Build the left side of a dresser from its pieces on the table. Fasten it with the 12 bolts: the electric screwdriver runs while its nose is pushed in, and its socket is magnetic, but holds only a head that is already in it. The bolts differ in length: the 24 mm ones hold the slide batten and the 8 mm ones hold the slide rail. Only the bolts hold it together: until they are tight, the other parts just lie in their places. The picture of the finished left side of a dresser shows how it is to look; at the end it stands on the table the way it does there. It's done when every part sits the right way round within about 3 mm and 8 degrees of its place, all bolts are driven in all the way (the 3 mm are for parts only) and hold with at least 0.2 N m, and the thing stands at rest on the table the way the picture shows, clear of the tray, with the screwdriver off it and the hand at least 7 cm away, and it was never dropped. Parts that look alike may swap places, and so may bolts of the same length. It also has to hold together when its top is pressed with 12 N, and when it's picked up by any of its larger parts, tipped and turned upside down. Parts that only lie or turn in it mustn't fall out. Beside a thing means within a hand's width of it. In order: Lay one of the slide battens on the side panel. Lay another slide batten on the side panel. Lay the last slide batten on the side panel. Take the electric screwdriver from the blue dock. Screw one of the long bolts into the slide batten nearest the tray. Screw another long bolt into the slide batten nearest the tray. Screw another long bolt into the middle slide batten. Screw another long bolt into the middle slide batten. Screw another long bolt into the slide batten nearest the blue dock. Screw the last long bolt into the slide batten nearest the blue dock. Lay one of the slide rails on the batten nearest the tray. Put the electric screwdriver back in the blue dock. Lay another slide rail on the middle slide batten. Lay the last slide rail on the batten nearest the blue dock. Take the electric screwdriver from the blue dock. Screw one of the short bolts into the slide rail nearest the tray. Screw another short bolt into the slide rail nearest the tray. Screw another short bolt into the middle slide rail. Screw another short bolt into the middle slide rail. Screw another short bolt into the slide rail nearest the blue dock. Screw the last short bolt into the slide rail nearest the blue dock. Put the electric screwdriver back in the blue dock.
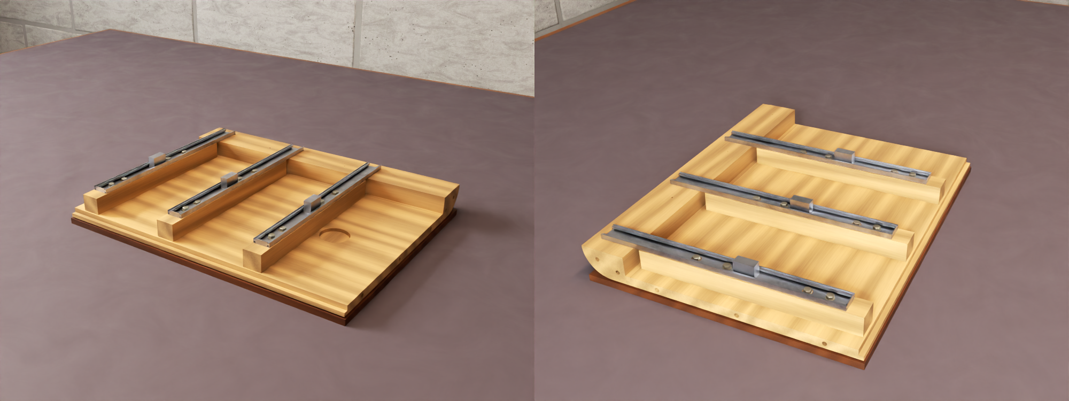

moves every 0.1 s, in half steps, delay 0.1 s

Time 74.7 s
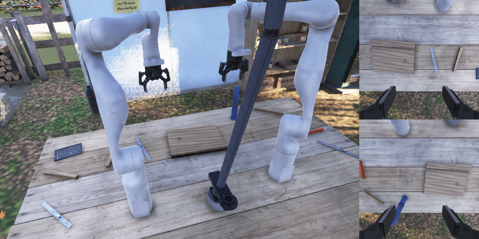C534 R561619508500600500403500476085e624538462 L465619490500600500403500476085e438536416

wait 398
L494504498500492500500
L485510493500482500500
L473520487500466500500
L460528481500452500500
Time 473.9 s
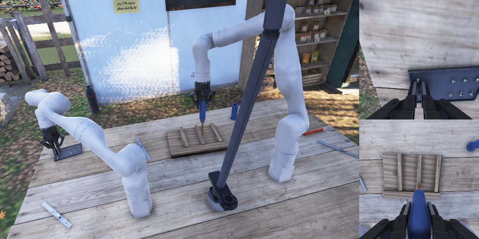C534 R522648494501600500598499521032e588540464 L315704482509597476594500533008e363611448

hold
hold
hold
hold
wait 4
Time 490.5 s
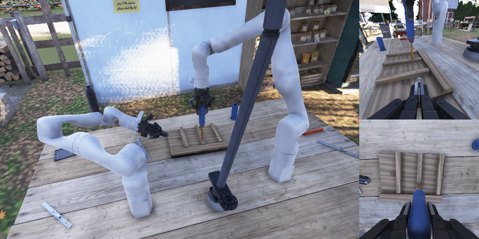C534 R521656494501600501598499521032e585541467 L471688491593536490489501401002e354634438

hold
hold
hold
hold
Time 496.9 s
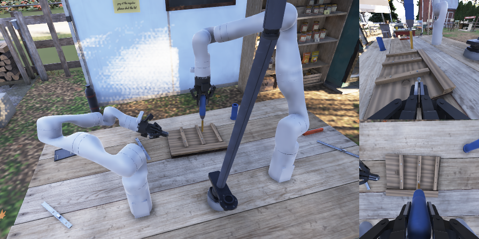C534 R522642494501600501598499521032e590539463 L471688491593536490489500401002e354634438

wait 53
R494496500500502500500
R485492500
R469484499500502500500
R451474497500504500500
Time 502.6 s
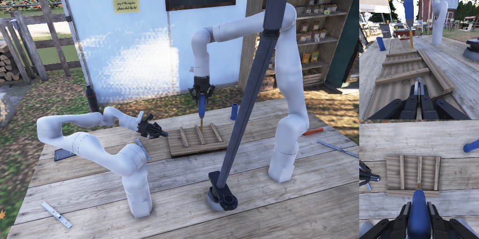C534 R519641494501600500598499520032e588540464 L471688491593536490489500401002e354634438

R430466497500506500500
R417466497500508500500
R413468496500510500500
R414470494500508500500
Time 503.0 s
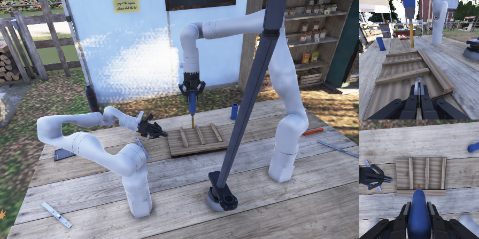C534 R502633493501600500599499514032e575545469 L471688491593536490489500401002e354634438

R412472493500508500500
R411474497502508501500
R413484496502508501500
R419492491499508502500
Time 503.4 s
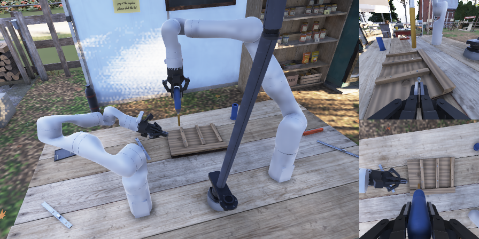C534 R485628492501600500600499509032e557554471 L471688491593536490489500401002e354634438

R439502493499506502500
R467512498
R489514501
hold
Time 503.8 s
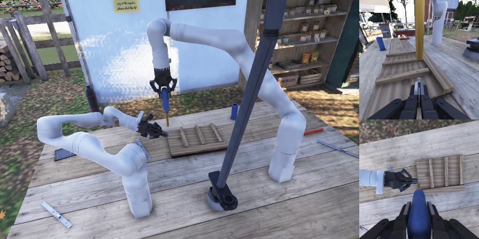C534 R474630491501600500600499505032e549560471 L471688491593536490489500401002e354634438

R500498500
hold
R500498500
hold
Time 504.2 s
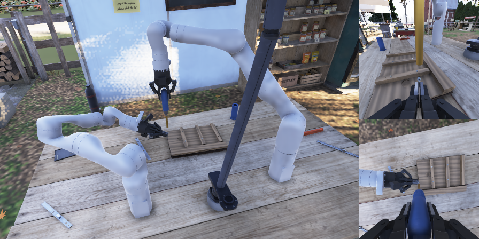C534 R474630491501600500600499506032e549560471 L471688491593536490489500401002e354634438

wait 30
R500504500
R500516500
R500524500
R500526500
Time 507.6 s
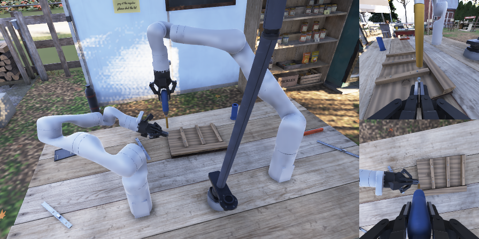C534 R474633491501600500600499506032e549560471 L471688491593536490489500401002e354634438

R500522500
R500518500
R500514500 L500498500
R500508500
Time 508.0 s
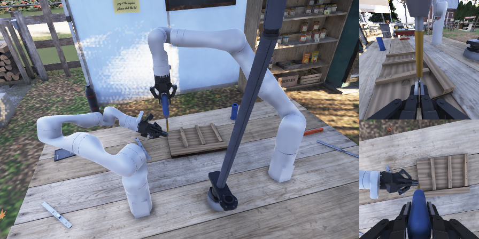C534 R474638491500600500600500506032e550560472 L471688491593536490489500401002e354634438

R500504500500502500500
R500502500500506500500
hold
R498498499500498500500
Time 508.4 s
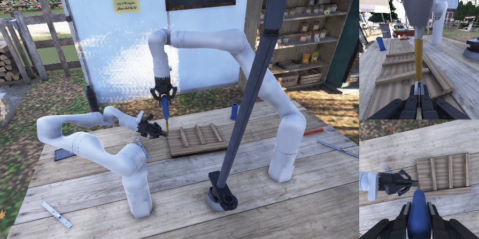C534 R474639491500600500600500503032e550560472 L471688491593536490489500401002e354634438

R498498499501494498500
hold
R503500499500498500500
R502498501
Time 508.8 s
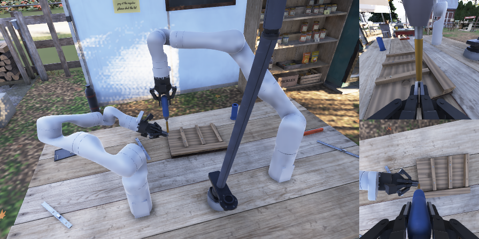C534 R474639491501600500600499506032e549560472 L471688491593536490489500401002e354634438

hold
hold
hold
hold
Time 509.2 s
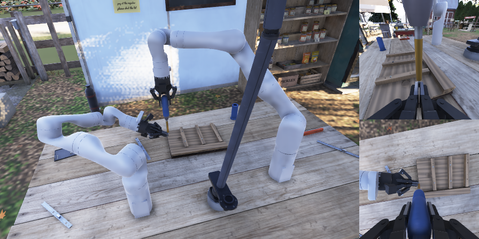C534 R474639491501600500600499506032e549560472 L471688491593536490489500401002e354634438

hold
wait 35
L500502500500500500514
L500502500500500500508
hold
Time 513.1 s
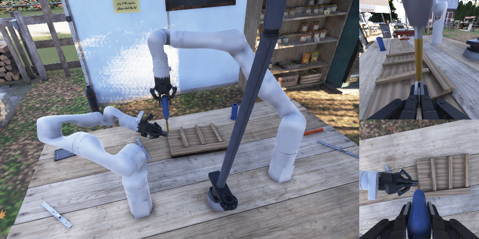C534 R474639491501600500600499506032e549560472 L471688491593536490489501401018e354634438

hold
hold
hold
hold
hold
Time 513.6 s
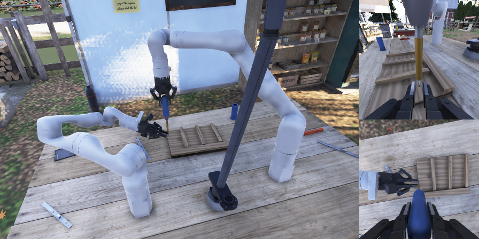C534 R474639491501600500600499506032e549560472 L471688491593536490489500401014e354634438

L498500499
L487500500
L472500504
L448500505498500499500
L431500506495498503500
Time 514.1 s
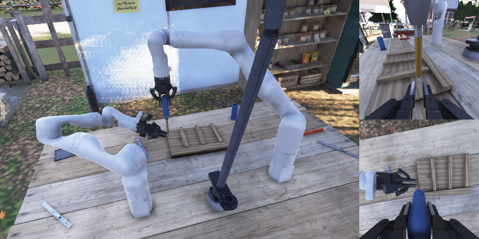C534 R474639491501600500600499506032e549560472 L466688492593536490489500401014e352634436

L411498502484494510500e489468469
L403494495473490519500
L396490490465486525500
L399484489460484527500
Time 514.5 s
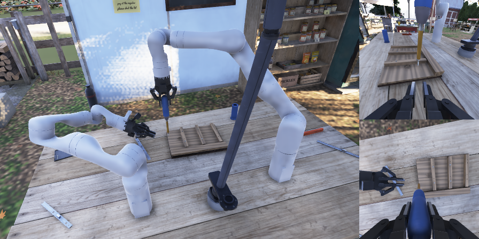C534 R474639491501600500600499506032e549560472 L447687491590543490496486401014e351623429

R511498506 L395484488457484529500
R524494512 L395484486457482529495
R547490523 L395488486459480529500e520430496
R568486530e567464513 L393490485461480532500
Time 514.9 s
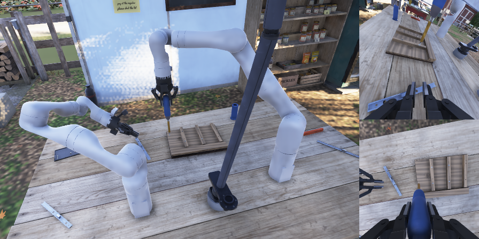C534 R477638493501600500600499506032e554557472 L424684488581557487515457411014e354605427

R587486538 L392494483461478532500
R592484540 L393494485463476532500
R595490538500500500500 L393498487465474533500
R598494541 L397500488465474531500
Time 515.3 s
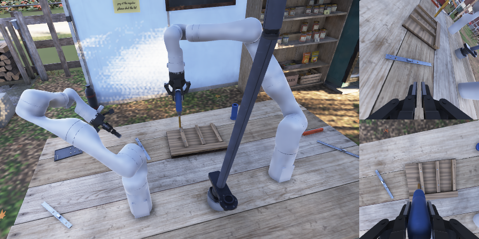C534 R496636501501600500600499506032e571548473 L401682485569570482541441430008e359594428

R598500543 L397504487467472532500
R597502545 L399504487468472534500
R598508543 L395504488468470536500e516492524
R597510545 L393506487470470535500
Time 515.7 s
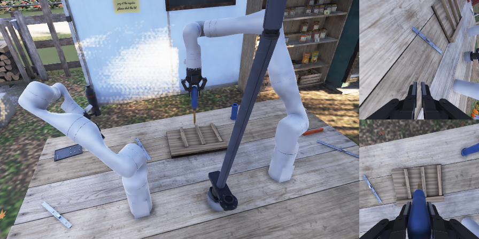C534 R517637510500600500600500506032e586543471 L378683482556580478568441457008e363591432

R593514544 L391510487472468535500
R588516540 L391510487476468536500
R571524533 L395510488478468537500
R549534524 L393512487478466537500
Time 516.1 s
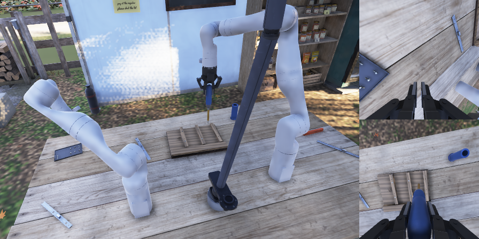C534 R537641519500600500600500506032e595540470 L355684479541587474588455487008e364593437

R524534512e510504514 L395514488480466538500
R510530503 L397518487482464538500
R501516498 L399520487484466537500
L404522486485468535500
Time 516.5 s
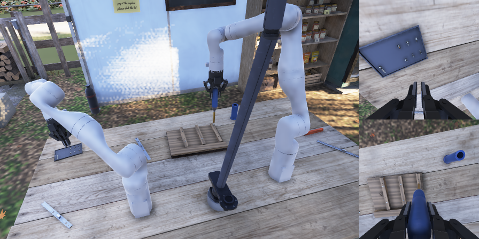C534 R542648521501600500600499506032e596541472 L333687476525592469596480517008e364599443

R498498499 L422530488487474527500
R500498500 L448542492491484520500
L474554496496492511500
L491556501498498506500
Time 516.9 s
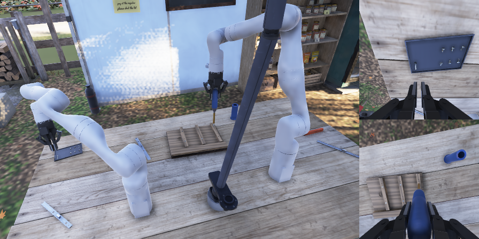C534 R541648521501600500600499506032e596541472 L318694473514593465594498534008e363609447

L499548502
L501534503
L497516501
L500510500
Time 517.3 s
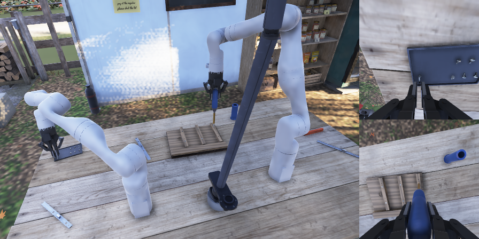C534 R541648521501600500600499506032e596541472 L318702473513593465594500535008e363612448

L504508501
L504506501
hold
L506508502
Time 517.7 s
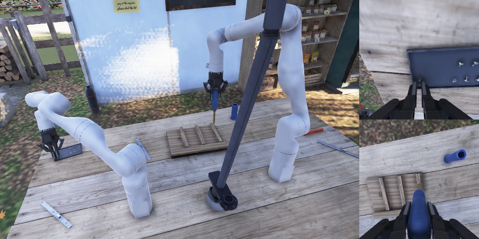C534 R541648521501600500600499506032e596541472 L318703473513593465594500534008e363612448

hold
L500504500
hold
hold
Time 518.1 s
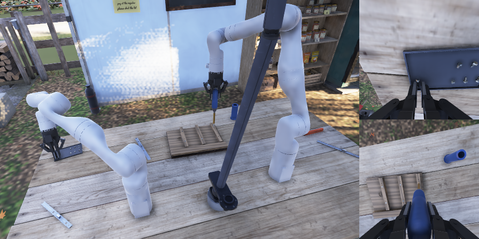C534 R541648521501600500600499506032e596541472 L319704474513593465594500534008e363611448

hold
hold
hold
hold
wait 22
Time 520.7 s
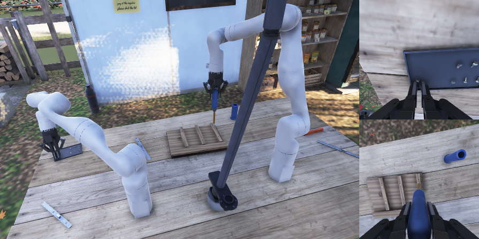C534 R541648521501600500600499506032e596541472 L319704474513593465594500534008e363611448

hold
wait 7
L498504499500500500495
R499502502
R501506504
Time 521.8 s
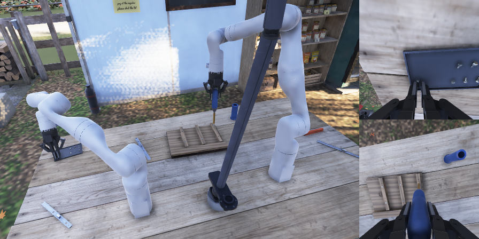C534 R541648521501600500600499506032e596541472 L319704474513593465594500534008e363611448

R501506503
R499504502
R497502501
R498502499 L502502501
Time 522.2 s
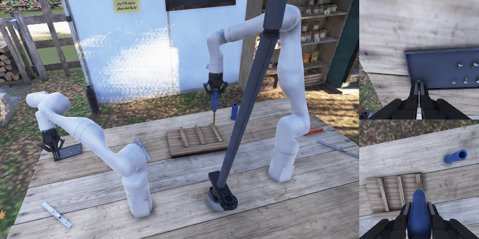C534 R541650522501600500600499506032e596542473 L318704474513593465594500534002e363611448

L502494501
L502484501
R500498500 L499468502
L497458501
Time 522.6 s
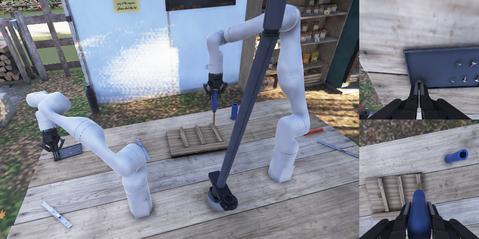C534 R541650522501600500600499506032e596542473 L319702474513593465594500534002e363610448

L500466500
L503480499
L500490500
hold
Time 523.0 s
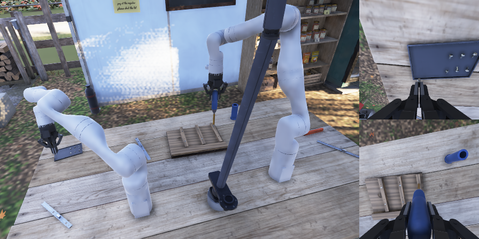C534 R541650522501600500600499506032e596542473 L319696474513593465594500534002e364607448

L500500500
hold
hold
hold
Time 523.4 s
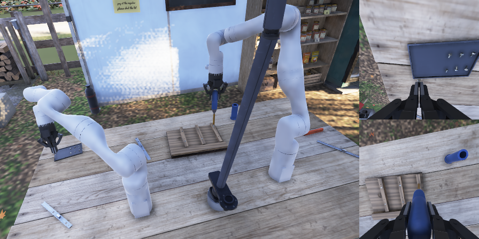C534 R541650522501600500600499506032e596542473 L319696474513593465594500534002e364608448

hold
hold
hold
hold
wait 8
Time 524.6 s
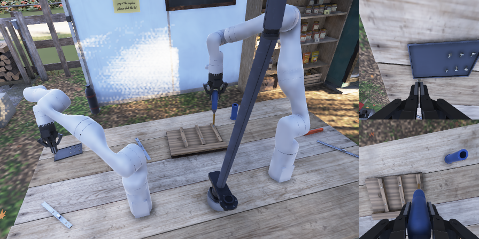C534 R541650522501600500600499506032e596542473 L319696474513593465594500534002e364608448

hold
hold
hold
hold
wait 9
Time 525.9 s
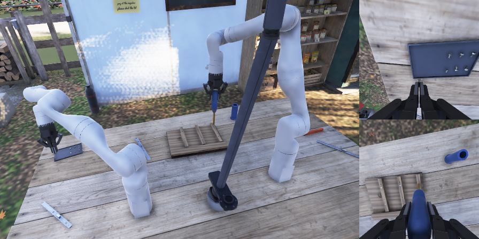C534 R541650522501600500600499506032e596542473 L319696474513593465594500534002e364608448

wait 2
R500500500
R500506500
R500510500
R500512500
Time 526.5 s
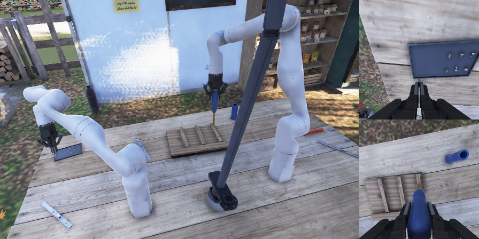C534 R541652522501600500600499506032e595542474 L319696474513593465594500534002e364608448

R502508501
R502506501
R500502500
R500502500
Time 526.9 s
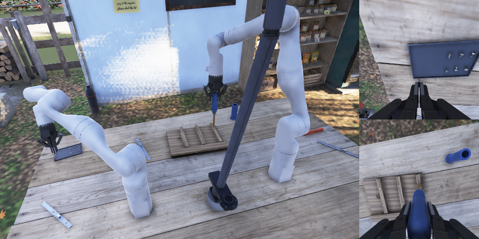C534 R541653522501600500600499506032e595542474 L319696474513593465594500534002e364608448

R500502500
hold
hold
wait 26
R500502500 L510498501501504496500
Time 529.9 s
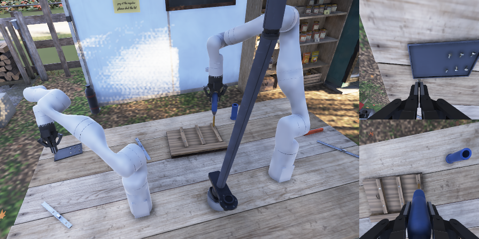C534 R541654522501600500600499506032e595542474 L319696474513593465594500534002e364608448

R500506500 L522496503502508492500e498484487
R500510500 L546490506506514487500
R501514498 L575486509511522478500
R501514498 L593482510513528473500
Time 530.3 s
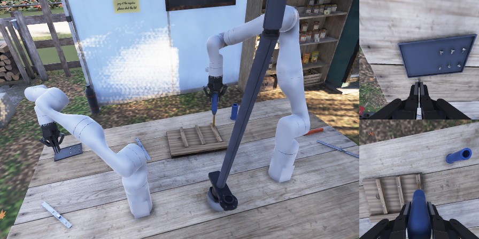C534 R541654522501600500600499506032e595542475 L326694475517593467596492526002e364600444

L601482511513532471500
L605484512516532469500
L606484510517532467500
L603484507517532467500e493480468
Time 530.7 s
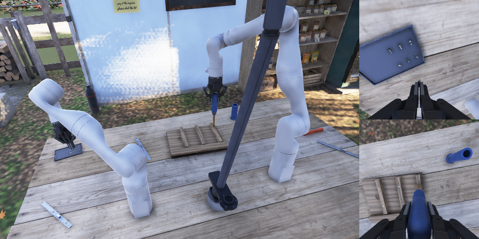C534 R541655522501600500600499506032e595542475 L348691477529591471595470501002e366590438

R500512500 L602486509518532468500
L601490511520530469500
L605490514520530469500
L605492514522530469500
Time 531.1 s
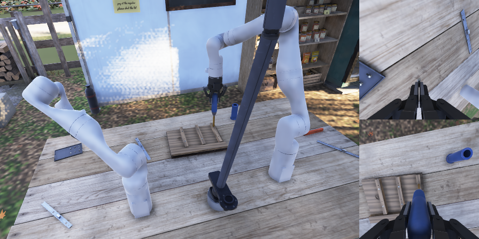C534 R541655522501600500600499506032e595543475 L370688479543587475583451473002e365587433

L606490517524530470500
R501512498 L605492514525528472500
L606494510525528472500e485514483
L604494510528528471500
